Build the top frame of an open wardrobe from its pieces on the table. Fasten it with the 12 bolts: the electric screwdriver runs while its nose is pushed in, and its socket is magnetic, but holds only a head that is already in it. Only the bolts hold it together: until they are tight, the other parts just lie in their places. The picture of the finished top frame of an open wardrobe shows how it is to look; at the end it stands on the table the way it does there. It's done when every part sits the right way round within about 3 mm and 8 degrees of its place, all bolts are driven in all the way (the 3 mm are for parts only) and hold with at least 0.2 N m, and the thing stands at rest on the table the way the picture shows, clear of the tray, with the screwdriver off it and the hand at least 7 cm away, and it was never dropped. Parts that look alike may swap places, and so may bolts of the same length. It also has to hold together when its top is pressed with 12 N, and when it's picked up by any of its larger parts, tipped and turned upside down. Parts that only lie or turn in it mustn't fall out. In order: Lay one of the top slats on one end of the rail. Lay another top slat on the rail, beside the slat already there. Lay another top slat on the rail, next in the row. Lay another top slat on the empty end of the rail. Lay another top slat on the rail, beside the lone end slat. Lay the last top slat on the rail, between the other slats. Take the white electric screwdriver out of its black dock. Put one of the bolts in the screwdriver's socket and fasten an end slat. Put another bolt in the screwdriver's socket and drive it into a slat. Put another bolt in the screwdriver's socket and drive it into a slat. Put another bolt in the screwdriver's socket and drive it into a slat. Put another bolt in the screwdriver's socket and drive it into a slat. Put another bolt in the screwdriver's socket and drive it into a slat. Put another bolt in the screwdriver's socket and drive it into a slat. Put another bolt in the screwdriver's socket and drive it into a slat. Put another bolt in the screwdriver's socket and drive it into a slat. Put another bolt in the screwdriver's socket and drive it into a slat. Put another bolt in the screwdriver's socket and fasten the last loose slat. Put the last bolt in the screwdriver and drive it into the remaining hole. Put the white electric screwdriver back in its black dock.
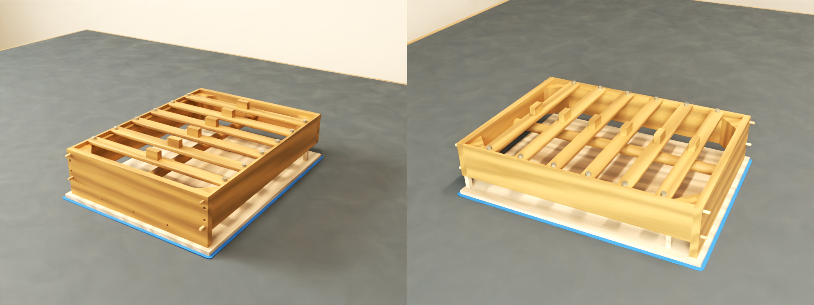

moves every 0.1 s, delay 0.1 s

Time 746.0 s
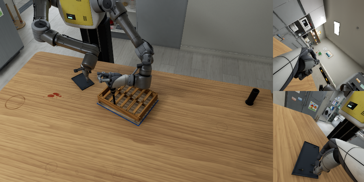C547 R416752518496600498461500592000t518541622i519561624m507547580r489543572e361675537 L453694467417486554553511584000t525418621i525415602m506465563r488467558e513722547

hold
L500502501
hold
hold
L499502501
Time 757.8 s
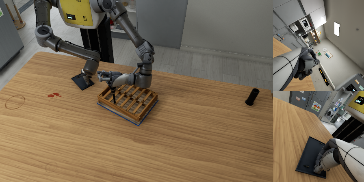C547 R415764518496600498456500590000t519544622i520556623m507547574r489543565e362686539 L453691466417484554553510584000t525418620i525415602m505465563r487467558e513721547

Rt501507497m500500497r500501497
Rt501507497m500500497r500501497
Rt501507497m500500497
Rt501507497m500501498r500501498
Rt501507497r500502499
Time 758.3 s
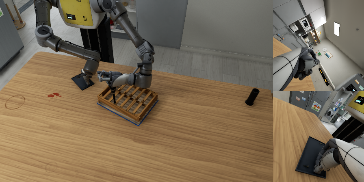C547 R415764518496600497456501590000t519544622i520556623m507548569r489545561e362686539 L453691466417484554553510584000t525418620i525415602m505465563r487467558e513721547

Rt501507497m500501499
Rt501507497
Rt501507497
Rt501507497
Rt501507497
Rt501507497
Rt501507497
Rt501507497
Rt501507497
Rt501507497
Rt501507497
Rt501507497
Rt501507497
Rt501507497
Rt501507497
Rt501507497
Rt501507497
Rt501507497
Rt501507497
Rt501507497
Rt501507497
Rt501507497
Rt501507497
Rt501507497
Rt501507497
Rt501507497
R499498501t501507497i501495498 L499496502
R499491500t501507497 L498489502
R497483498499500500500t501507497e500485496 L495481503
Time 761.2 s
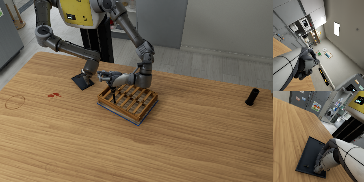C547 R415763518496600497456501590000t519544623i520556623m507549568r489547560e362685539 L453691467417484554553510584000t525418620i525415602m505465563r487467558e514721547

R492484493491503503500t501507497 L484476507499502499500
R487490487483508507500t501507497 L471475512499504498500
R484494482478511510500t501507497 L462474517498505498500
R484496479476511510500t501507497e497484497 L458475521498505499500
R486496479475512507500t501507497 L457476525499506499500
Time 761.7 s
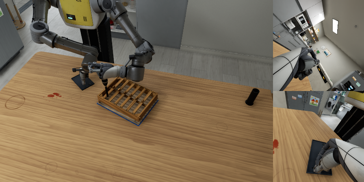C547 R410758510484595475466519592000t519544623i520556624m507549568r489547560e358677537 L441679472420486559558511581000t525418620i525415602m505465563r487467558e513720545

R487495480474513505500t501507497 L458477528499506499500e494498494
R488493482474513503500t501507497 L459478531499506500500
R491492484474513501500t501507497 L460480534499506500500
R493491486474513498500t501507497 L462483536499507500500
R495491488474513496500t501507497 L463484537500507500500e495499495
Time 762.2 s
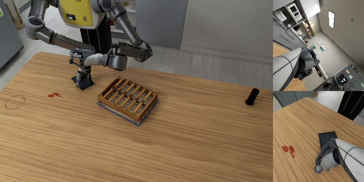C547 R404755498468574441484557580000t519545623i520556624m507549568r489547560e354670535 L421669487427487567566512574000t525418620i525415602m505465563r487467558e510720542

R497490489474513494500t501507497 L465485540500507500500
R498490491475513493500t501507497 L468485543500507500500
R500490493475513491500t501507497 L471487545501508500500
R501490495476513490500t501507497 L472489546501508500500
R502490498477512487500t501507497 L476491543501508500500
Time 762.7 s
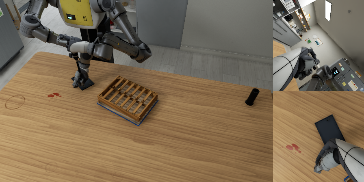C547 R402749492458547422509587548000t519545623i520556624m507549568r489547560e349666535 L404662508437485576576511564000t525418620i525415602m505465563r487467558e508720541

R502491499477511486500t501507497 L481494538501507500500
R502491501478511484500t501507497 L487502526
R503491502478511484500t501507497i501495497 L493508514
R503492504479510482500t501507497 L498507506
R503492506480510481500t501507497
